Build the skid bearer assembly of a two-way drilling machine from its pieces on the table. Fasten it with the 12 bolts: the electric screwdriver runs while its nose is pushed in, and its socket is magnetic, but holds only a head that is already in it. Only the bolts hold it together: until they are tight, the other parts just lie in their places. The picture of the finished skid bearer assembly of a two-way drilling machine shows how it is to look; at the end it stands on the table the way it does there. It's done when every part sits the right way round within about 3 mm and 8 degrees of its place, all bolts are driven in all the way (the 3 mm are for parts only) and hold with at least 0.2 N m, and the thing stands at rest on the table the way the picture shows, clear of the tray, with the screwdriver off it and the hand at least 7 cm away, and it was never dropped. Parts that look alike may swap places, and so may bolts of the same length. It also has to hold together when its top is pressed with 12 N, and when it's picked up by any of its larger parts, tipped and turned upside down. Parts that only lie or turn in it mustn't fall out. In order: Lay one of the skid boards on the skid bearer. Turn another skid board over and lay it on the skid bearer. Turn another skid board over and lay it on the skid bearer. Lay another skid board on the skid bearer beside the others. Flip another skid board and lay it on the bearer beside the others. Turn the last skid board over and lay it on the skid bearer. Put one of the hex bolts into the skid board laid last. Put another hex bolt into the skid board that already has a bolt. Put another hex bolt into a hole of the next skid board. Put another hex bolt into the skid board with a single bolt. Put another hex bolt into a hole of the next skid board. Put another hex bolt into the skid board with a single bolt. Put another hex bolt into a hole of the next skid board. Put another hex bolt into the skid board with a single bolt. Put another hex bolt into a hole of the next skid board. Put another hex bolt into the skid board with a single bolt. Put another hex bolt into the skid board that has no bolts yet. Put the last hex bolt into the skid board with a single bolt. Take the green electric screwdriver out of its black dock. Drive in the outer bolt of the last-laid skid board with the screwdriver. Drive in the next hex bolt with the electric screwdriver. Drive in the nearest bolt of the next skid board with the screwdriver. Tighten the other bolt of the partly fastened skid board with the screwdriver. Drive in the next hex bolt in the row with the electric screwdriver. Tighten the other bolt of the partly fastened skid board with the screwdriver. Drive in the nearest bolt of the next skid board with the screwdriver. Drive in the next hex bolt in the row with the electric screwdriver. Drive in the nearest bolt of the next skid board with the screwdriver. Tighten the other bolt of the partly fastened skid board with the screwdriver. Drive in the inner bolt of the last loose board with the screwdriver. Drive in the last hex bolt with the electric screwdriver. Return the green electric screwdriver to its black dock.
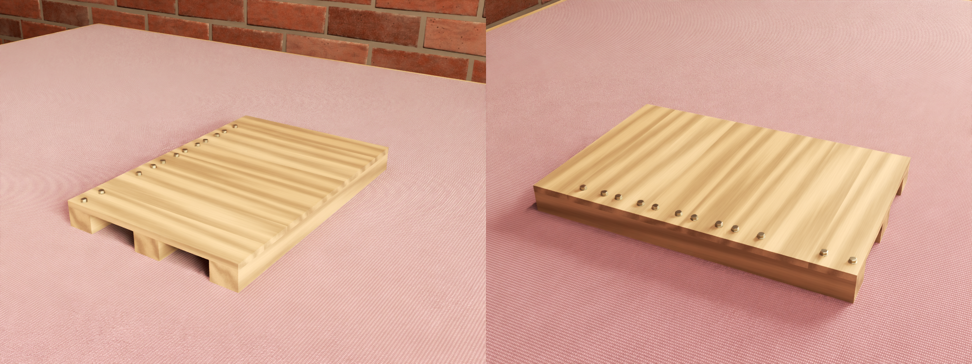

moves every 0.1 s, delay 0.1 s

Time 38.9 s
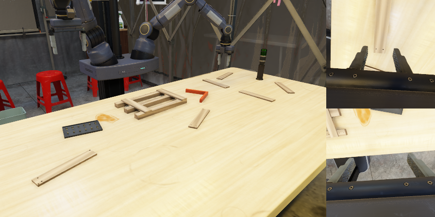C523 R399548510499600500422499437110e386466584 L600598661500600500579500439052e538491663

L500508502
L501517503
L502527504
L503532505
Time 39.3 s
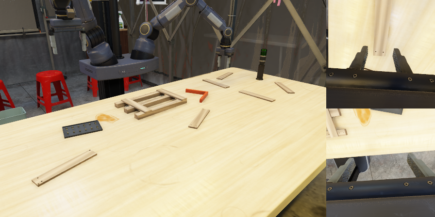C523 R399548510499600500422499437110e386466584 L600603662500600500579500439052e540493663

L502533504
L501528503500499499500
L500519501
L499511500
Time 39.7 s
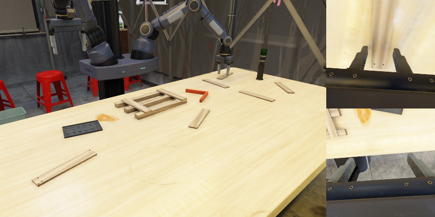C523 R399548510499600500422499437110e386466584 L601616663500600500580500440052e545502662

L499507500
hold
L500501501
hold
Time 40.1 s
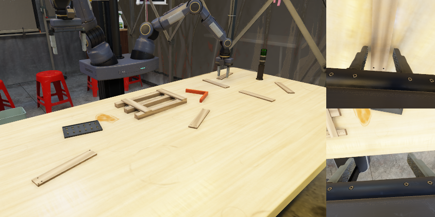C523 R399548510499600500422499437110e386466584 L601619663500600500580500440052e546504662

L499499500
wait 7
L499500501
L499501501500500501500
hold
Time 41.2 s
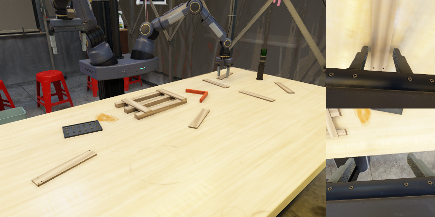C523 R399548510499600500422499437110e386466584 L601619663500600500580500440052e546504662

hold
L499499501
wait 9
L499500501500500500481
hold
hold
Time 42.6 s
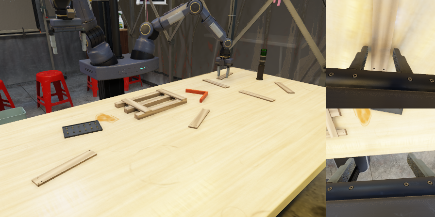C523 R399548510499600500422499437110e386466584 L601619664499600500580501440052e547505662

L500499500
hold
L499499500
hold
L499497500500500500493
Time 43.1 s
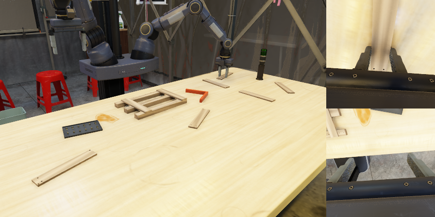C523 R399548510499600500422499437110e386466584 L601619663499600500580501440038e547505662

L499494500
L499489501500500500504
L499485500500501500500
L496479497500503500500
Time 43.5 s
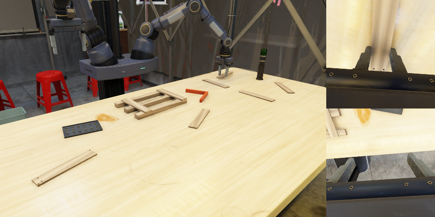C523 R399548510499600500422499437110e386466584 L601617664499600500580501440038e546503662

L491475492500505500500
L484474486500508500500
L477477480500511500500
L469483473500513500500
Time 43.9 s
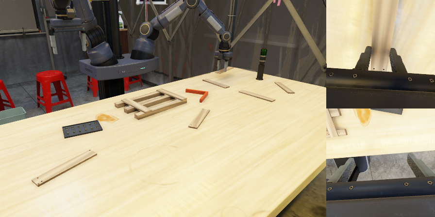C523 R399548510499600500422499437110e386466584 L596607659499600500574501432038e541495662

L464490468500514500500
L460495465500515500500
L459498465500515500500
L458499464500515500500
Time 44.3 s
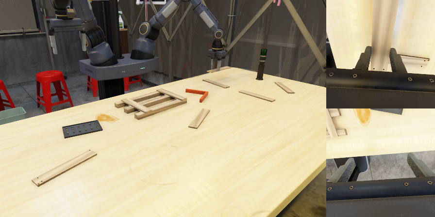C523 R399548510499600500422499437110e386466584 L582603646500600500558500419038e532486658

L457499463500514500500
L458498464500514501500
L460499465500515501500
L460499464500515500500
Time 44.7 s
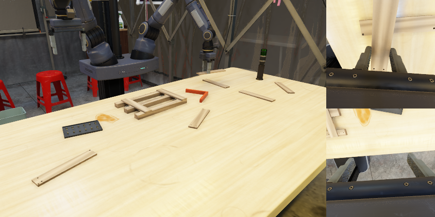C523 R399548510499600500422499437110e386466584 L564603631499600501540501408038e524481653

L459499463499514500500
L458499462499515500500
L460500464500515500500
L459500463500515500500
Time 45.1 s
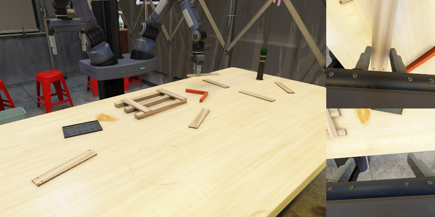C523 R399548510499600500422499437110e386466584 L547603615500600500519500402038e517479646

L459499463500514501500
L459499464500514501500
L460499464499515500500
L461499464499515500500
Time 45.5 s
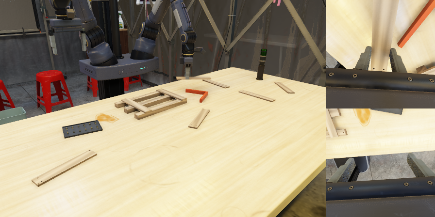C523 R399548510499600500422499437110e386466584 L530603600500600501498501400038e508478637

L460498463500515500500
L459498464500514500500
L460499466499514500500
L461499467499515500500
